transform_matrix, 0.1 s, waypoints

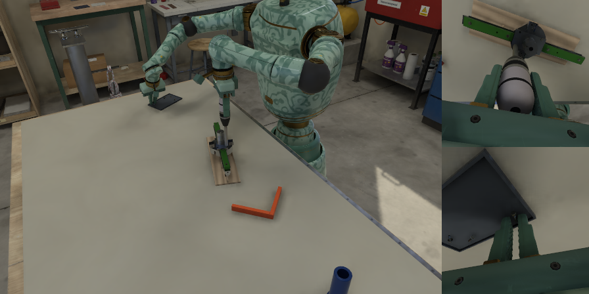R 575 -392 18, 3 -37 -93, 100 9 0, 9. L 471 207 221, -1 0 -100, -23 -97 0, 36. Base. Camera 908 1126 779, -34 -75 -57, -90 44 -5
right matrix: -0.079 0.996 0.032 0.575 0.924 0.085 -0.372 -0.392 -0.373 0.000 -0.928 0.018; gripper: 0.009
left matrix: 0.974 -0.227 -0.005 0.471 -0.227 -0.974 -0.002 0.207 -0.005 0.003 -1.000 0.221; gripper: 0.036
base: 0.000 0.000 0.000

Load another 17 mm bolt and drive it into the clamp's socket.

right matrix: -0.090 0.995 0.033 0.576 0.924 0.096 -0.369 -0.392 -0.371 -0.002 -0.929 0.016; gripper: 0.010
left matrix: 0.977 -0.214 -0.004 0.471 -0.214 -0.977 -0.004 0.207 -0.003 0.005 -1.000 0.218; gripper: 0.001
base: 0.000 -0.001 0.000
